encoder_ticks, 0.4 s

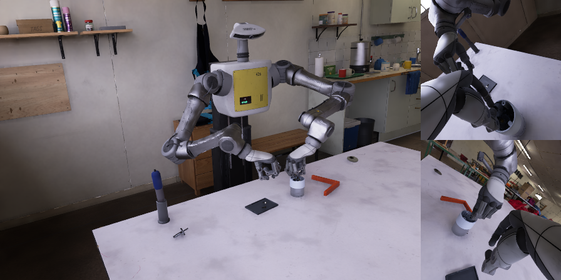R joints 14 42 -14 119 66 -65 -19, 579 -231 874, 15 21 -97, 56 79 26, 1, tips 18 38 122, 19 64 123, 7 47 80, -11 43 72. L joints 73 26 -79 89 98 -49 -36, 583 -101 850, 0 0 -100, 23 97 0, 0, tips 18 -41 123, 20 -60 124, 7 -49 68, -11 -46 60. Torso joints 728. Base. Camera 1555 -982 1427, -85 43 -29, 47 88 -7
2211,2529,1891,3405,2798,1313,1836,1,18,38,122,19,64,123,7,47,80,-11,43,72,2880,2346,1150,3059,3159,1493,1641,0,18,-41,123,20,-60,124,7,-49,68,-11,-46,60,728,0,0,2048

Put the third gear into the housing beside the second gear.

2210,2529,1892,3405,2798,1314,1836,1,18,38,122,19,64,123,7,47,80,-11,43,72,2878,2346,1149,3059,3158,1494,1640,0,22,-49,120,21,-52,119,7,-48,68,-11,-46,60,728,0,0,2048
